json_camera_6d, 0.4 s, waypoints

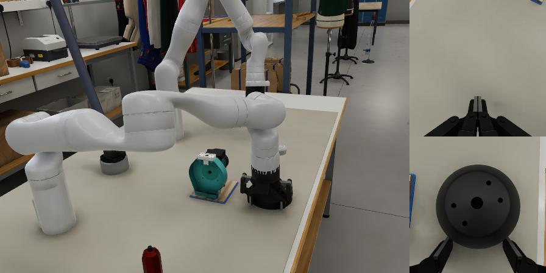R 177 189 1014, 12 82 56, 94 10 -34, 81. L 203 -64 1430, 1 99 16, -100 2 -2, 0. Camera 605, -6 -92 -39
{"right": {"position": [0.177, 0.189, 1.014], "rotation": [0.333, -0.568, 0.752, 0.935, 0.098, -0.340], "gripper": 0.081}, "left": {"position": [0.203, -0.064, 1.430], "rotation": [0.019, 0.161, -0.987, -1.000, 0.015, -0.017], "gripper": 0.000}}

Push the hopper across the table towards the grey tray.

{"right": {"position": [0.202, 0.160, 1.076], "rotation": [0.139, -0.576, 0.805, 0.987, 0.012, -0.162], "gripper": 0.080}, "left": {"position": [0.203, -0.064, 1.430], "rotation": [0.019, 0.160, -0.987, -1.000, 0.015, -0.017], "gripper": 0.000}}
